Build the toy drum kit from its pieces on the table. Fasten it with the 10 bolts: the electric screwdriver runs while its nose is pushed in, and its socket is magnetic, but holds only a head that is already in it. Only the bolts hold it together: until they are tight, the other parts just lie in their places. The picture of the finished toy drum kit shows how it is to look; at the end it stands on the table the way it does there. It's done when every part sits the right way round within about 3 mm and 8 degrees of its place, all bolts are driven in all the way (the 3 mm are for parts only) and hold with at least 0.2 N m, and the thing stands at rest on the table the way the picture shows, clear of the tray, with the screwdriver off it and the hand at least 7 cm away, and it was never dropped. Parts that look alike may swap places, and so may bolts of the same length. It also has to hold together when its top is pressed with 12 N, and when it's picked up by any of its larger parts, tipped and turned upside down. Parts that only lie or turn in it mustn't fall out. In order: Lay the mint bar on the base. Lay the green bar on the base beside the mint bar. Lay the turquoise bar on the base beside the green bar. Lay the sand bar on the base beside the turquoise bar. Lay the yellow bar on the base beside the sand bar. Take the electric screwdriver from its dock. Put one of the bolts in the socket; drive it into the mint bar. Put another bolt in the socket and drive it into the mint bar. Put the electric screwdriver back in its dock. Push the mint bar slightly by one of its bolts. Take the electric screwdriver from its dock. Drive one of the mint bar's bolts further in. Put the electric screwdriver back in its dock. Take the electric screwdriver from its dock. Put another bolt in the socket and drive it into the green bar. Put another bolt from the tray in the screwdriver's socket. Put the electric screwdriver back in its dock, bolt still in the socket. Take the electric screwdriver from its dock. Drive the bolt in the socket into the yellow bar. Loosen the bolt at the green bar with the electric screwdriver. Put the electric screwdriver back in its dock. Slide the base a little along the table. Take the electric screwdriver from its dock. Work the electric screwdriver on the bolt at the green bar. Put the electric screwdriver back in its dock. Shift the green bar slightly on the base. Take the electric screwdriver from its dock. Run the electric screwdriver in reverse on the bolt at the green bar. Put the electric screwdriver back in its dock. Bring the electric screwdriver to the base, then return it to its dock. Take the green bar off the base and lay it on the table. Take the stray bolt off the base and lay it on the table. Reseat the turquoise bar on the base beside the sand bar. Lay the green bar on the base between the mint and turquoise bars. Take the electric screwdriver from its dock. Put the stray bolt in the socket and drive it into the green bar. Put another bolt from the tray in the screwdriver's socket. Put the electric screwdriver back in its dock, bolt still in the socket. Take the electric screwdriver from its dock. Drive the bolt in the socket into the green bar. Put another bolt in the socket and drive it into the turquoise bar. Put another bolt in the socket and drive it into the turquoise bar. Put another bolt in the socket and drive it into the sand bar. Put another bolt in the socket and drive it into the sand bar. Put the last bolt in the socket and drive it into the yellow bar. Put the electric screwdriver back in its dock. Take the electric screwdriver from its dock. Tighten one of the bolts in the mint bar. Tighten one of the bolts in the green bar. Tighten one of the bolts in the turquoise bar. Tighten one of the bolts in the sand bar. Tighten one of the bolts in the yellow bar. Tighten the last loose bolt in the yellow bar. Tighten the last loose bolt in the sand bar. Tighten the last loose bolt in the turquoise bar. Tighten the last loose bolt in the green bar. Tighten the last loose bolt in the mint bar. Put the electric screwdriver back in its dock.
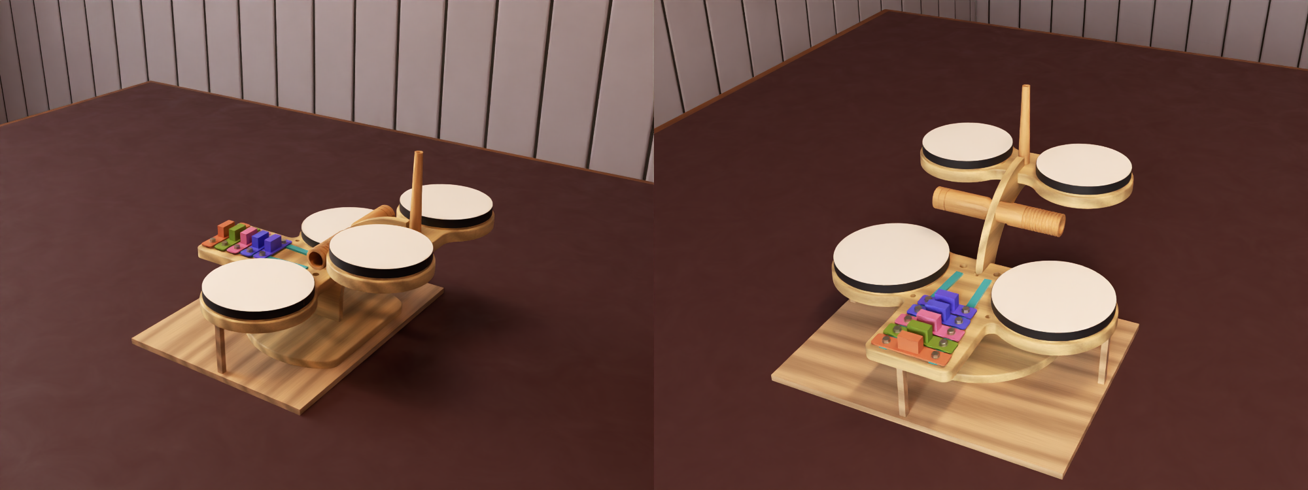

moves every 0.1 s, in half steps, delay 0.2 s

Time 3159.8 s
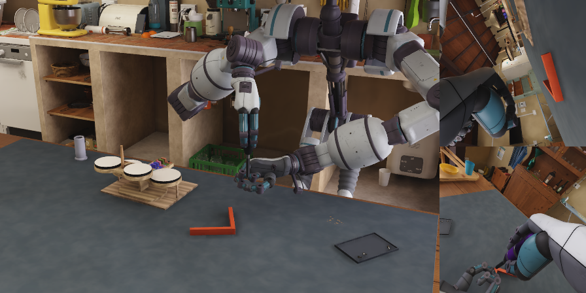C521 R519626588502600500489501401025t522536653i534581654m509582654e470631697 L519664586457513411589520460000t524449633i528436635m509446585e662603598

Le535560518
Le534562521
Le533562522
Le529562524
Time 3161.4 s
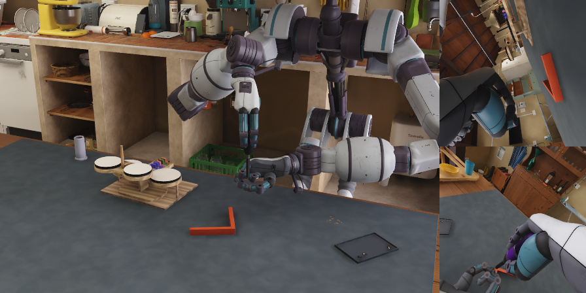C521 R519626588502600500489501401025t522536653i534581654m509582654e470631697 L519664586457514411589520460000t524449633i528436635m509446585e679648619

hold
hold
hold
hold
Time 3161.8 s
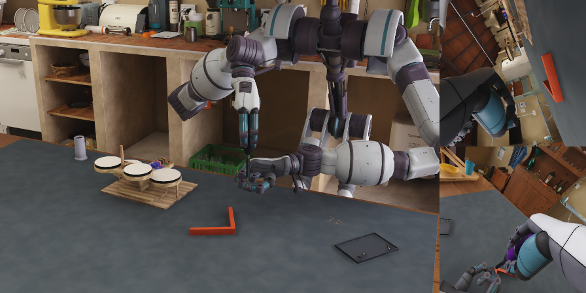C521 R519626588502600500489501401025t522536653i534581654m509582654e470631697 L519664586457514411589520460000t524449633i528436635m509446585e680654624

hold
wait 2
R498492504
R491482508
R483466518
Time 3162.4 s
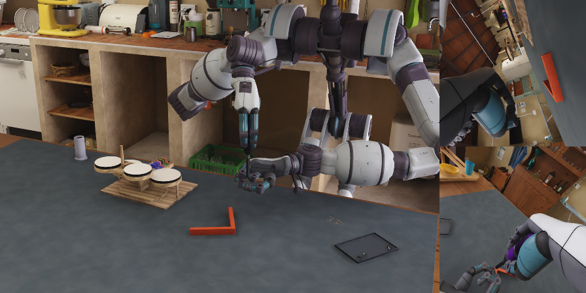C521 R519626588502600500489501401025t522536653i534581654m509582654e470631697 L519664586457513411589520460000t524449633i528436635m509446585e680654624

R473456529
R459456544
R444464561
R436480571 L500500500t500498498i500501499m500500501
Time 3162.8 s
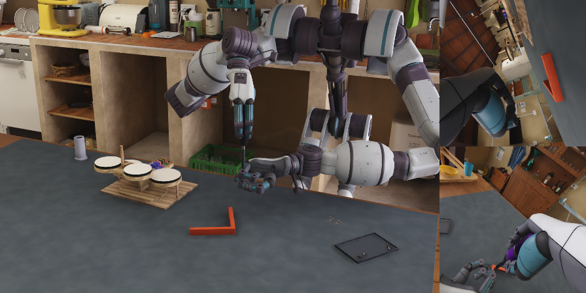C521 R514618594502600500489500401025t522536653i534581654m509582654e466628701 L519664586457513411589520460000t524449633i528436635m509446585e680654624

R437496572 L502500499t500503499i499496500m500500503
R434512572e459502589 L514500496505500497500t500508500i499491500m499499505
R429520572 L529498489510498494500t500509501i499490501m499499505
R425526577 L549494481517496489500m500500503
